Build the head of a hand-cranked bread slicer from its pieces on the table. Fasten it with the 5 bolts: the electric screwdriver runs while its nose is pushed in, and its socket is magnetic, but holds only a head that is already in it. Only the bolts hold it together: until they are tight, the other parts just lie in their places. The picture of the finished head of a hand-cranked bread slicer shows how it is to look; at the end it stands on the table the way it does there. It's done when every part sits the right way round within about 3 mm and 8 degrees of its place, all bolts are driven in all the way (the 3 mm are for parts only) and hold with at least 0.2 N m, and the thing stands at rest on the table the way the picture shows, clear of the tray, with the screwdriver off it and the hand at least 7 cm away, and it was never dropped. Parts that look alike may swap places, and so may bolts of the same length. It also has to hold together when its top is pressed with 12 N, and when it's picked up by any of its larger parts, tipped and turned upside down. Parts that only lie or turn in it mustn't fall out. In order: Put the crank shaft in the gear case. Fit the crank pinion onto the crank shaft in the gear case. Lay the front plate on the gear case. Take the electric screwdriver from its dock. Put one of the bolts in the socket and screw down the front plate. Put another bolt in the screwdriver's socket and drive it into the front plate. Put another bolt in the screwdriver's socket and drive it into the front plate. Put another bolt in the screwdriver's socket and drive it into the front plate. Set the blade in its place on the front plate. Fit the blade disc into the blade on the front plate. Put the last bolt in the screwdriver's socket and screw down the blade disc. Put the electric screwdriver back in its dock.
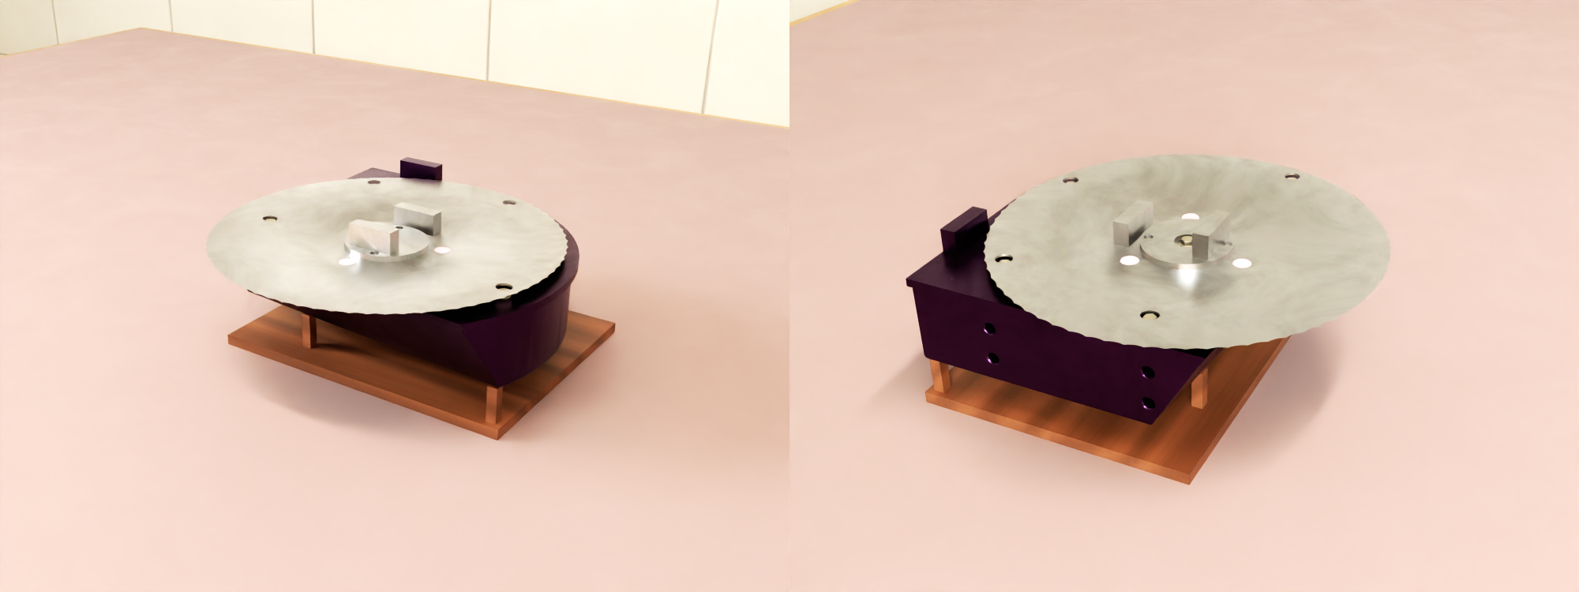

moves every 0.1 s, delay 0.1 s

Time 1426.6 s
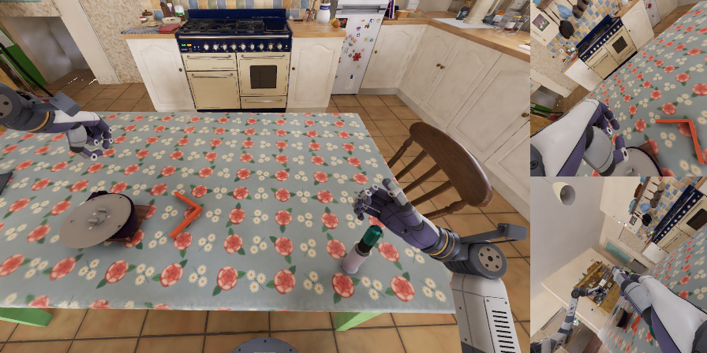C547 R550584303405485474477485596000t565596580i523580605m505584611r487578606l468568591e591629217 L402581345500600500501500400004t517467606i518439608m506457574r490460566l479461559e362564255

R500473499
R500483499
R500492500
R500498500
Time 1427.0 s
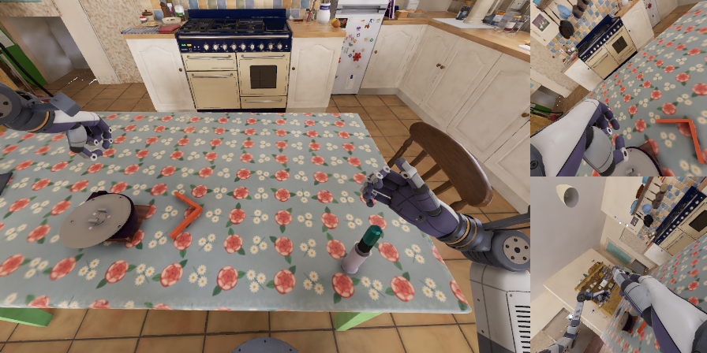C547 R550572302405485474477485596000t565596580i523580605m505584611r487578606l469568591e596628221 L402581345500600500501500400004t517467606i518439608m506457574r490460566l479461559e362564255

hold
hold
hold
hold
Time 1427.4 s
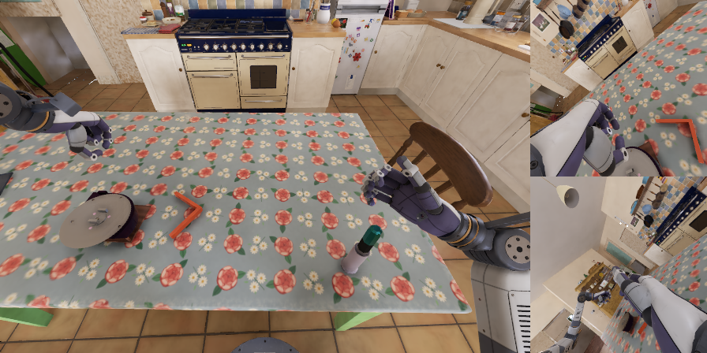C547 R550572302405485474477485596000t565596580i523580605m505584611r487578606l469568591e596628221 L402581345500600500501500400004t517467606i518439608m506457574r490460566l479461559e362564255

hold
hold
hold
hold
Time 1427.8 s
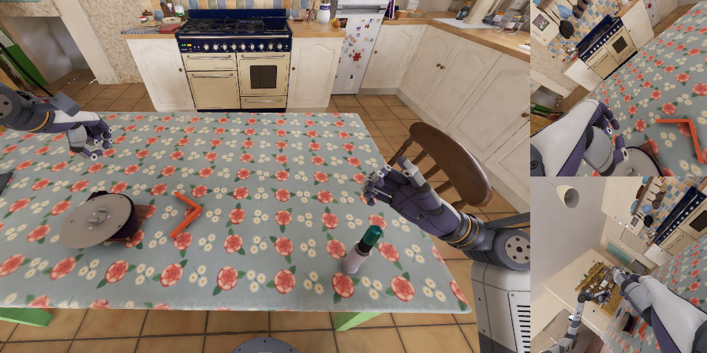C547 R550572302405485474477485596000t565596580i523580605m505584611r487578606l469568591e596628221 L402581345500600500501500400004t517467606i518439608m506457574r490460566l479461559e362564255

done
